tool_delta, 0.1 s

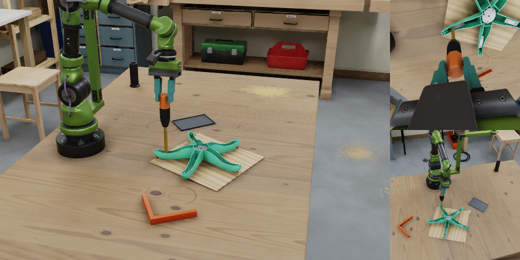R -101 580 1434, -4 99 -17, 97 0 -24, 31. Camera 809, 0 44 90, 100 1 0

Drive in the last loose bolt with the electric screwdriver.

R500500501500500500490
